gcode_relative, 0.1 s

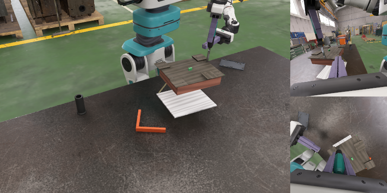R 484 -85 315, -7 -4 -100, 50 -86 -1, 27. L 399 11 214, 0 -99 -14, -100 0 0, 2. Base. Camera 1111 -1067 802, -60 54 -59, 67 74 0

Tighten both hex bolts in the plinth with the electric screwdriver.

T1 G91 G1 X0.0 Y-0.1 Z0.0 A0.1 B0.1 C-3.0 S0.0
T2 G91 G1 X0.0 Y0.0 Z0.0 A0.0 B0.0 C0.0 S0.1
